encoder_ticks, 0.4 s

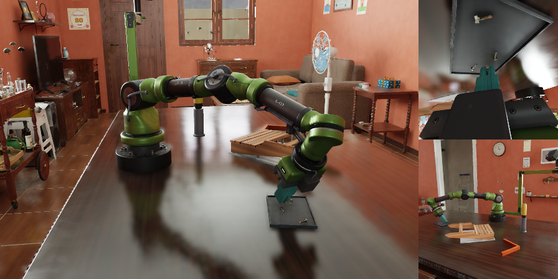R joints 41 77 -39 35 -81 -141 -117, 331 -363 28, -19 53 -82, -95 -32 1, 2. Camera 73 -1130 382, 11 96 -27, 99 -12 -2
2516,2923,1601,2450,1127,440,719,2

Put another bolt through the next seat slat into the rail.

2491,2882,1551,2552,1128,553,720,0
